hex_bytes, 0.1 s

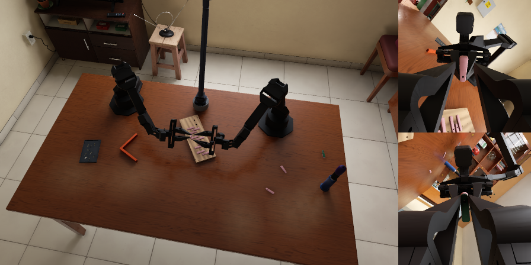R -60 1219 787, 98 0 -18, 12 -71 69, 10. L -27 1201 765, -98 0 19, 13 -71 70, 26. Camera 1395, -1 83 55, 100 1 0

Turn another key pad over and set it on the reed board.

800800800800800800FFF8017FF80C8008008009C6
